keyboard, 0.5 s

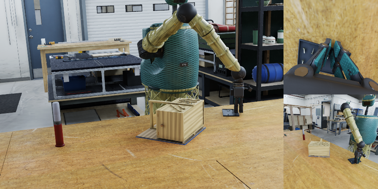R 575 599 2066, 2 100 0, -17 0 -99, 11. Base. Camera 626, -1 22 97, 100 5 0

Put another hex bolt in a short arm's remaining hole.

> f7 s1
